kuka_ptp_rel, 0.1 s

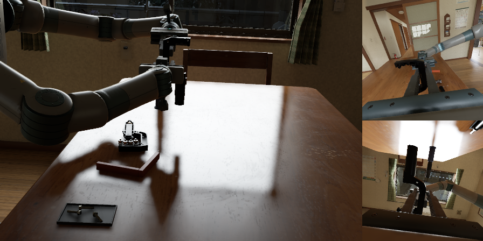R joints 66 27 -72 89 -30 33 -80, 645 116 226, 0 100 0, -100 0 0, 36. L joints 73 51 -67 90 -32 57 -71, 646 129 266, 1 -97 -22, -100 -1 0, 20. Torso joints 602. Base. Camera 748 -1250 490, -3 95 -31, 100 5 4

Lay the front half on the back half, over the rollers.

R: PTP_REL {A1 0.12, A2 -0.04, A3 -0.06, A4 0.00, A5 -0.02, A6 -0.02, A7 0.17}
R: GRIP(0.0)
L: GRIP(0.0)
